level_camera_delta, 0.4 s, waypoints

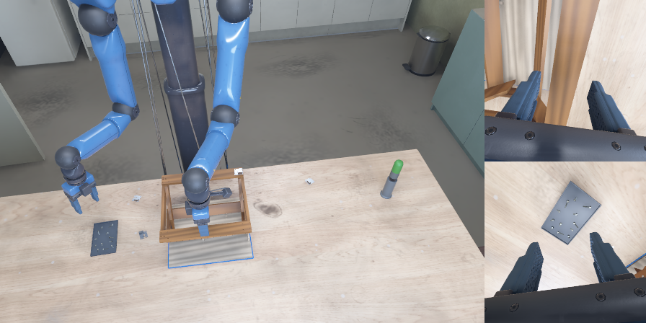R -589 1090 796, -4 100 -9, 58 9 81, 62. L -156 1053 681, 0 100 0, 11 0 -99, 62. Base. Camera 2051, -2 74 67, 100 3 0

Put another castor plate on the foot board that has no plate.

R500500500 L523496512499492501496 B500500500
